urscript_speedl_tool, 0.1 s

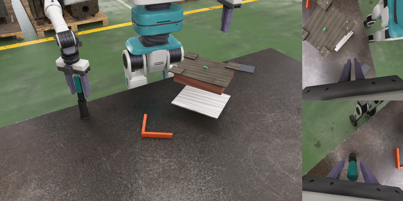R -313 664 963, 3 100 8, 94 -1 -35, 60. L 362 494 1269, 0 100 0, -35 0 94, 13. Base. Camera 802, 0 59 81, 100 0 0

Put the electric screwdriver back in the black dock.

speedl(in_tool([0.000, 0.000, 0.000, 0.00, 0.00, 0.00]), a=5) # right
rq_move(136) # right
speedl(in_tool([0.000, 0.000, 0.000, 0.00, 0.00, 0.00]), a=5) # left
rq_move(230) # left
set_base([0.000, 0.000, 0.00])
